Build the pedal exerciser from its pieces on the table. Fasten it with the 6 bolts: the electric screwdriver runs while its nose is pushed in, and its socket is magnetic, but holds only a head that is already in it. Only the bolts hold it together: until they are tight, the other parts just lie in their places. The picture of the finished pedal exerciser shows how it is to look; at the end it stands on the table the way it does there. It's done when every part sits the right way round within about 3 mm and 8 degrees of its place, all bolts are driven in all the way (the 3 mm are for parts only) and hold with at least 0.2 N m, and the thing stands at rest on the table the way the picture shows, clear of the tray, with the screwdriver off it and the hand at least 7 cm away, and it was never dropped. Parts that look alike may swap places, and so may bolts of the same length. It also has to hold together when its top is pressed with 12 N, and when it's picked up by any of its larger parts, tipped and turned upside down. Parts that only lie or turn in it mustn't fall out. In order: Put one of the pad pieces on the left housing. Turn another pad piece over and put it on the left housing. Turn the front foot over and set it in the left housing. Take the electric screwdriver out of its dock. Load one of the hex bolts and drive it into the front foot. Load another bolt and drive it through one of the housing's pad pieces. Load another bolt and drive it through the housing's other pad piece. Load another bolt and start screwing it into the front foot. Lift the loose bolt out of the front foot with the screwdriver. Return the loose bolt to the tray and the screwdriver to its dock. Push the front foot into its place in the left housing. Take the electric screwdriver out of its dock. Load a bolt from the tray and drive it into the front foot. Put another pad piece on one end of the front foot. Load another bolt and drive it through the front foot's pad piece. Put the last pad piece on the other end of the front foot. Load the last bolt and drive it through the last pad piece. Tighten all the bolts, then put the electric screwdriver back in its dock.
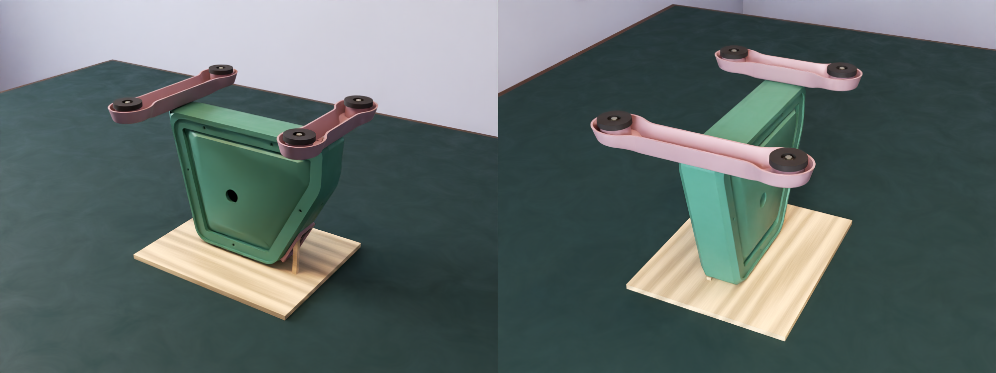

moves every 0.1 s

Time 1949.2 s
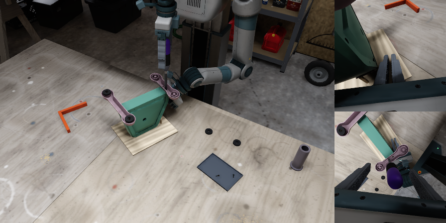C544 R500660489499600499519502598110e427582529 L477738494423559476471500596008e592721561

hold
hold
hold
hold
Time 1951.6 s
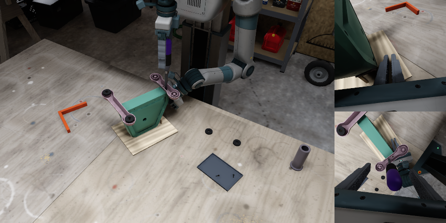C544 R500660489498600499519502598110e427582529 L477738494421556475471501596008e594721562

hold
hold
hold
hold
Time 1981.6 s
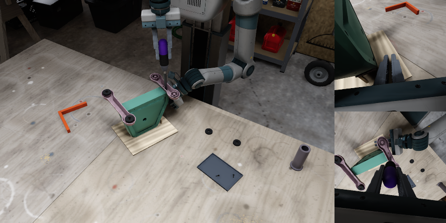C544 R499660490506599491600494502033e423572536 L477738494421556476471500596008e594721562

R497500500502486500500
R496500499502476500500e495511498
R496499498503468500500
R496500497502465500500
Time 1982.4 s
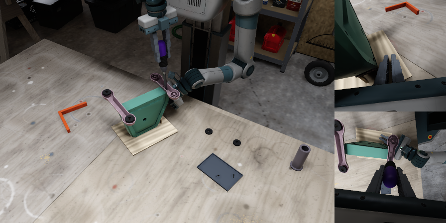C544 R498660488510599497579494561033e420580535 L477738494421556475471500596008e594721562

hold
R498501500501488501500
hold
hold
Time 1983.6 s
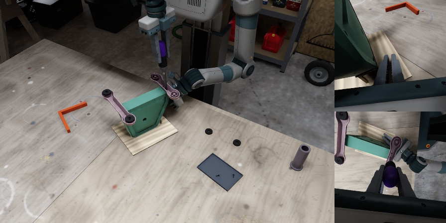C544 R498660488510599498569494572033e419583534 L477738494421556475471501596008e594721562

R498500498501480501500
R498499497500466501500e505508494
R498499496500457501500
R499498496500453501500
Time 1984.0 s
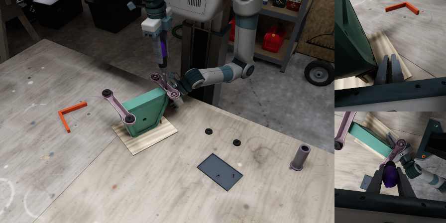C544 R498660487510599501540494591033e420585533 L477738494421556475471501596008e594721562

R500498495500452501500
R500498496499459501500
R499498497499472501500
hold
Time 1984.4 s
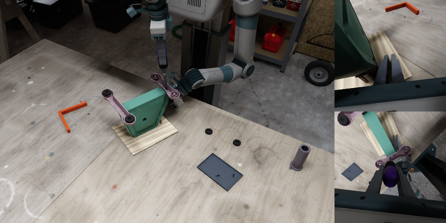C544 R498660486509600505500495600033e422589530 L477738494421556475471500596008e594721562

hold
R498500498
R498499499
hold
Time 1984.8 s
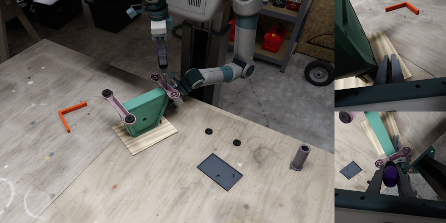C544 R498660486508600505497495600033e422590530 L477738494421556475471501596008e594721562

hold
hold
hold
hold
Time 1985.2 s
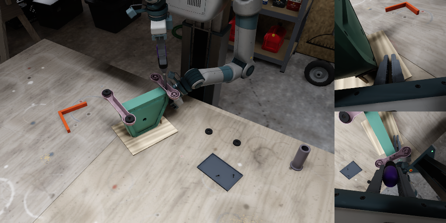C544 R498659486509599505498495600033e422590530 L477738494421556475471501596008e594721562

hold
hold
hold
hold
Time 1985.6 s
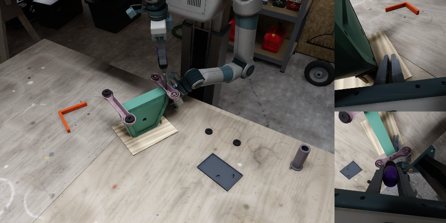C544 R498659486509599505498495600033e422590530 L477738494421556475471501596008e594721562

hold
hold
hold
R498500499
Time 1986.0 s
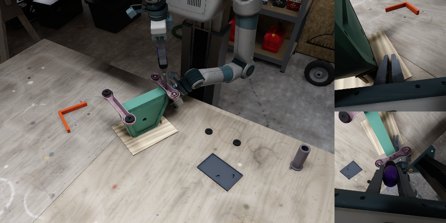C544 R498659486509599505498495600033e422590530 L477738494421556475471501596008e594721562

R498499498500497502500
R499500498500489502500
R500500497500480502500
R501500497500474502500
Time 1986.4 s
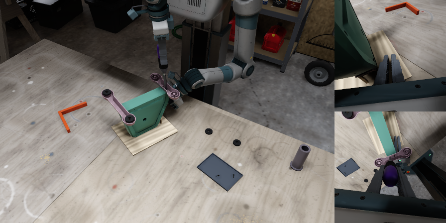C544 R499659485508599506489494599032e423590529 L477738494421556475471501596008e594721562

R502500496500472502500
R502499497500471502500
R503499497500471502500e513501493
R503500498499471502500
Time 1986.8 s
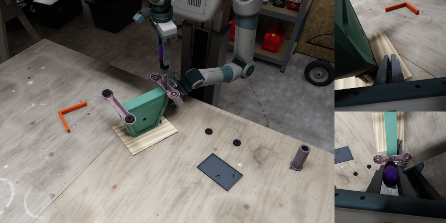C544 R500659484504599509456493590033e427592526 L477738494421556475471500596008e594721562

R503500498499471501500
R503500499499471501500
R502500498500474501500
R501500499499482501500
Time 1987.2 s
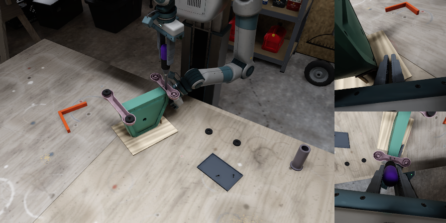C544 R501659484500600510432493573033e430593525 L477738494421556475471501596008e594721562

hold
R500500499
hold
hold
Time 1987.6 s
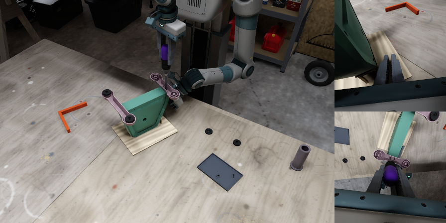C544 R501659484500600510428493569033e431593524 L477738494421556475471501596008e594721562

R499500499499500501500
hold
hold
hold
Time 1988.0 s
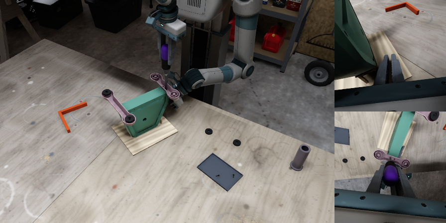C544 R501659484499600510428493569033e431593524 L477738494421556475471501596008e594721562

hold
hold
R499500498499497501500
R501500498499488501500
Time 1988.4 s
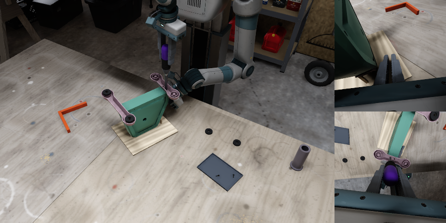C544 R501659485499600510427493568033e431593524 L477738494421556475471501596008e594721562

R502500499499480502500
R503500499499474502500
R504500500498472502500
R504500501498471502500e507497497
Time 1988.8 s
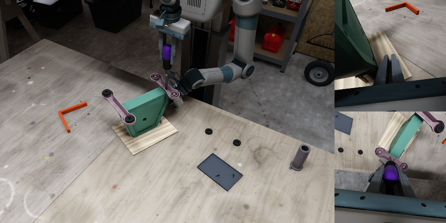C544 R502659485496599510414492550033e433594523 L477738494421556475471501596008e594721562

R504500502498471502500
R504500502497470502500
R504499502497470501500
R503499502498470501500
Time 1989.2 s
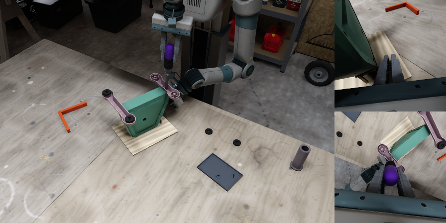C544 R503659486493600507403492521032e434594522 L477738494421556475471501596008e594721562

R502499502498474501500
R502499501497482502500
hold
hold
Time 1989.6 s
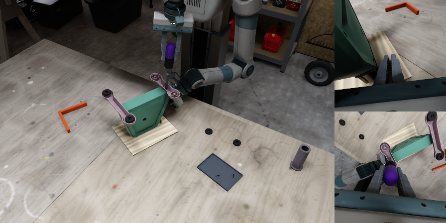C544 R504659486492600505400492499033e434594522 L477738494421556475471501596008e594721562

hold
R501500499498499502500
hold
hold
